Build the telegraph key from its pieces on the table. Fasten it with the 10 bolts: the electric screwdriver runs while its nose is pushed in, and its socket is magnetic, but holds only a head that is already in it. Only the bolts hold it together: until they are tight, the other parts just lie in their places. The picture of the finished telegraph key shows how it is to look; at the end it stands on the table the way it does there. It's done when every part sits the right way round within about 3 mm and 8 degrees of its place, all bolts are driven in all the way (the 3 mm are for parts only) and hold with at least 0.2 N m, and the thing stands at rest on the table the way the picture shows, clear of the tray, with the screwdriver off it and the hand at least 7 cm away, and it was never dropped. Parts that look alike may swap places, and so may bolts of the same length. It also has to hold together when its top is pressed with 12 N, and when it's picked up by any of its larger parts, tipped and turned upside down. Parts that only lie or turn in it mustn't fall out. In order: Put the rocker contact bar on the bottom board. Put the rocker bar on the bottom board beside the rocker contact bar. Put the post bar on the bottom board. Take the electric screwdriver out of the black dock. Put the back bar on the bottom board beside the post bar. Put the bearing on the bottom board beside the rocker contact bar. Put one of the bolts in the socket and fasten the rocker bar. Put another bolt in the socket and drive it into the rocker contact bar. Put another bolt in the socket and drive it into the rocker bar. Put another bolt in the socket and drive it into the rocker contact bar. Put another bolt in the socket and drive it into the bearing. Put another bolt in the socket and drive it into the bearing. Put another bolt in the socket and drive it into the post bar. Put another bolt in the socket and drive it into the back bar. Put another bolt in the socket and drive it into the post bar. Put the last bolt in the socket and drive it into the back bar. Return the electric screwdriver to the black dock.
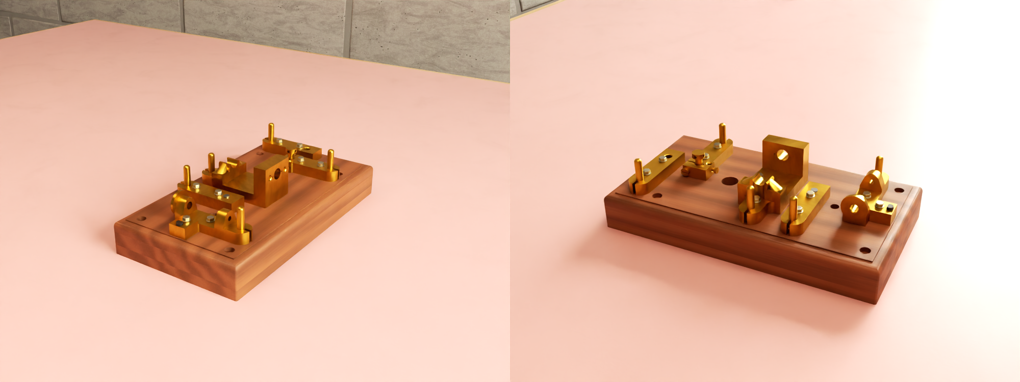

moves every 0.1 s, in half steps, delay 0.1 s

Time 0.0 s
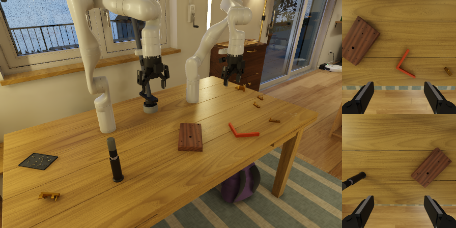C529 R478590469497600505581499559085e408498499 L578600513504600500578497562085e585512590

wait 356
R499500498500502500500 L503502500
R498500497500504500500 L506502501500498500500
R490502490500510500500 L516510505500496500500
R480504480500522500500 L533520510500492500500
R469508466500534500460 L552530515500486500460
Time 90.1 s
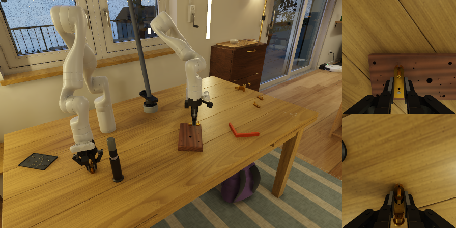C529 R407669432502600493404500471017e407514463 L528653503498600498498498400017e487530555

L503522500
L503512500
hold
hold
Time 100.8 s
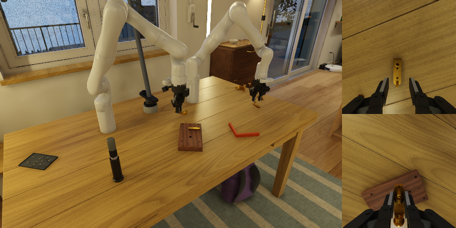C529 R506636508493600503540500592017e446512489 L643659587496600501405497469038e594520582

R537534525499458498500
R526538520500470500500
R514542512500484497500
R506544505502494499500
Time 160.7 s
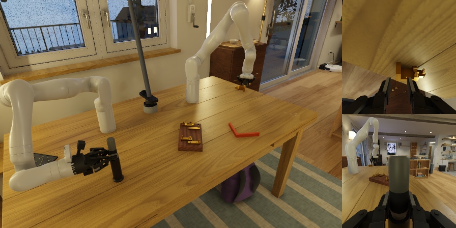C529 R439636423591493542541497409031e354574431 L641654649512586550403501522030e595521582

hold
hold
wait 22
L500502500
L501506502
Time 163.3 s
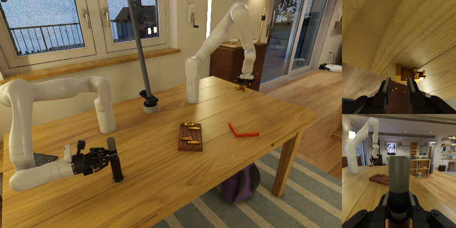C529 R439636423591493542541497409031e354574432 L640654649512586550403501522030e596522582

L501512504
L503520510
L505524514
L507528515
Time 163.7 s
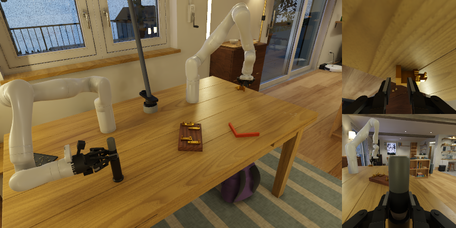C529 R439636423591493542541497409031e354574432 L641657650512586550403501522030e599523582

L508528514
L505526514
L505522509
L500520510
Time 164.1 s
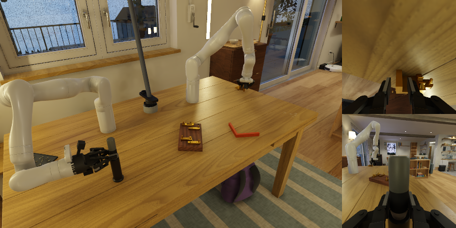C529 R439636423591493542541497409031e354574431 L642663653512586550403501522030e605528583

L502516509
L502510506
hold
L500502500
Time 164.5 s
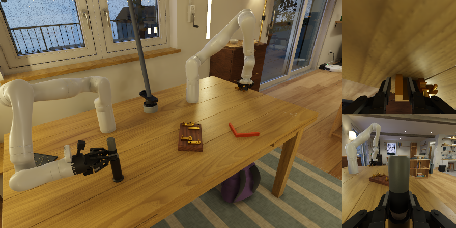C529 R439636423591493542541497409031e354574431 L643666655512586550403501522030e608531584

L500500500500500500476
hold
L500500500
hold
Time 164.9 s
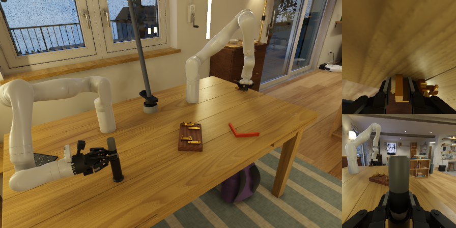C529 R439636423591493542541497409031e354574432 L643667655512586550403501522020e608531584

hold
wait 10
L500496500
L500490500
L499480498
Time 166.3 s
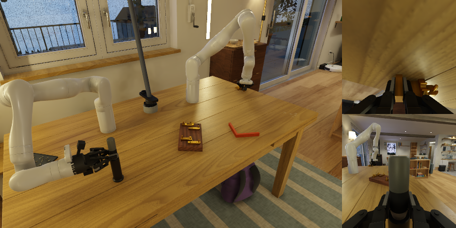C529 R439636423591493542541497409031e354574431 L643667655512586550403501522011e608531584

L499470496498500501500
L499466493496500501500
L497472487488500504500e473460546
L492482481481500508500
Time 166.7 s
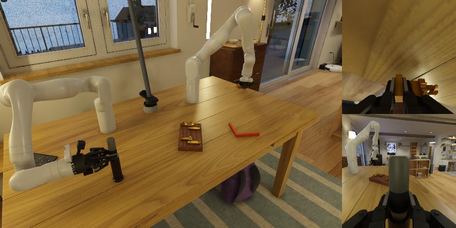C529 R439636423591493542541497409031e354574432 L642661654512587548403501522011e604526587

L490490475472500509500
L489494470467500510500
L493494468465500510500
L494496466463500511500
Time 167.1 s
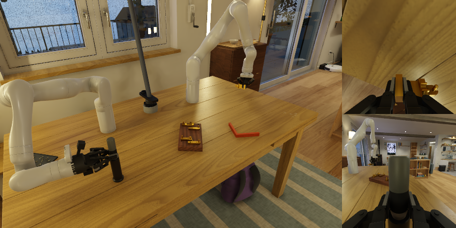C529 R439636423591493542541497409031e354574431 L640659649506595532403499522011e599517606

L491496466463500511500
L490496465463500511500
L489496463463500511500
L490496465461500512500
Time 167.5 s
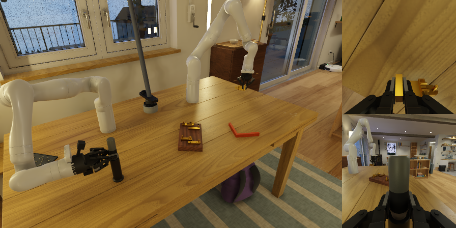C529 R439636423591493542541497409031e354574431 L639658642499600506403497523011e596515627

L489498463461500512500
L492498463463500511500
L491500462463500511500
L490498465463500511500
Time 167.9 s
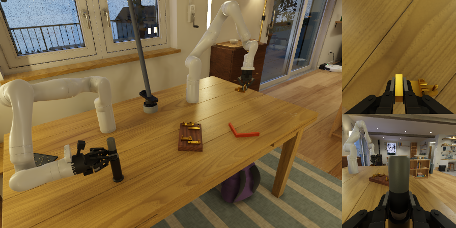C529 R439636423591493542541497409031e354574431 L636658635490597480403495524011e597519643

L486498465463500511500
L486498465463498511500
L486496465463498511500
L487496464463500511500
